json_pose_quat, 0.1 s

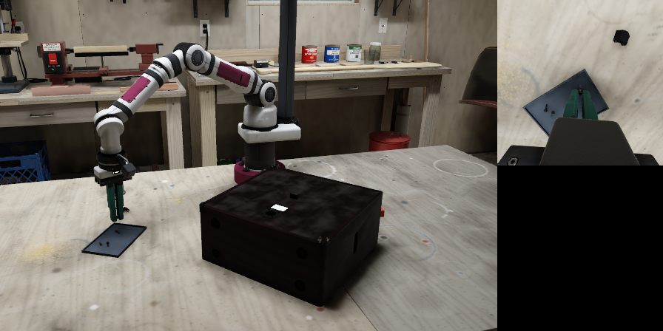R 252 -453 44, -4 -3 -100, -40 92 -1, 6. Camera 1333 -389 553, -91 24 -34, 26 97 0
{"arm": {"position": [0.252, -0.453, 0.044], "rotation": [0.024, 0.206, -0.978, 0.008], "gripper": 0.006}}

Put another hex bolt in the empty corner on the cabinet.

{"arm": {"position": [0.270, -0.440, 0.072], "rotation": [-0.030, 0.217, -0.976, 0.003], "gripper": 0.000}}
